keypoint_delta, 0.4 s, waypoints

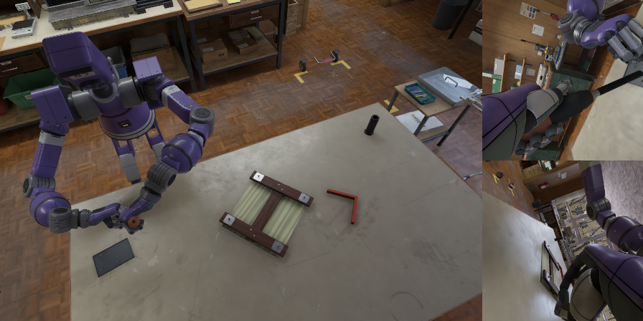R -469 957 458, 64 74 -22, 64 -36 68, 0, tips 18 40 106, 20 53 108, 6 44 64, -10 42 57. L -370 830 347, 5 77 -63, 95 16 27, 0, tips 65 -96 79, 21 -29 72, 5 -26 64, -11 -25 58. Base. Camera 1119, -4 79 61, 100 5 0

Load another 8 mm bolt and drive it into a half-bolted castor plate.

R495510499536472514528472520t500503499i500497498m500500500r500499501 L491507505500500500500500500t499499501i500500497m500497496r499497495 B500500500
